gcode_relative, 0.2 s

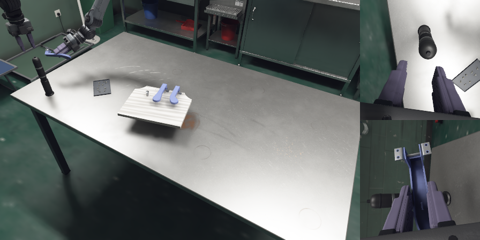R 334 -175 169, 43 83 -36, 20 -48 -86, 24. L 299 2 296, -1 0 -100, -32 -95 0, 38. Base. Camera -874 728 900, 32 -66 -68, -90 -44 1

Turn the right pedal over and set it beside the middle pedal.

T1 G91 G1 X6.6 Y14.5 Z23.0 A14.1 B13.3 C-1.0 S0.2
T2 G91 G1 X1.9 Y0.2 Z1.9 A-1.5 B-0.3 C3.0 S59.7
